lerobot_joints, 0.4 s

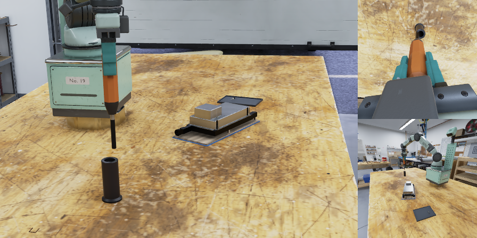R joints 54 43 -18 72 12 67 -93, 246 -561 311, -1 -2 -100, 35 -94 2, 32. Camera 637 -1728 570, -19 94 -30, 98 19 -2
{"j1.pos": 54.5, "j2.pos": 42.6, "j3.pos": -18.2, "j4.pos": 72.1, "j5.pos": 12.5, "j6.pos": 66.5, "j7.pos": -93.1, "grip.pos": 34}

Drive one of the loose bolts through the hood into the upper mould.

{"j1.pos": 47.8, "j2.pos": 33.2, "j3.pos": -14.7, "j4.pos": 85.3, "j5.pos": 8.2, "j6.pos": 61.8, "j7.pos": -99.8, "grip.pos": 0}
